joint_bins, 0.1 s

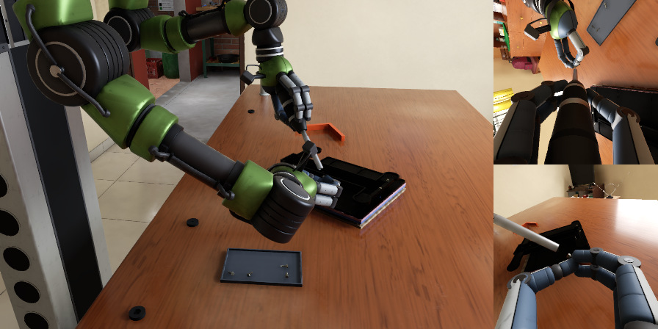R joints 0 10 50 80 -90 -11, 525 -1 134, 53 78 -34, 79 -60 -15, 0, tips 0 -5 127, 12 4 129, -12 4 129. L joints -10 -12 116 4 -98 -38, 459 82 234, 49 -54 -68, -44 52 -73, 19, tips 0 19 145, 12 -19 145, -12 -15 145. Torso joints 783. Base. Camera 518 -727 511, -18 89 -42, 98 20 -2

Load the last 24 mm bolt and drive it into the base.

128 128 128 128 128 128 0 128 128 128 128 128 128 128 128 128 128 128 128 128 128 128 9 128 128 128 128 128 128 128 128 128 128 128 128 128
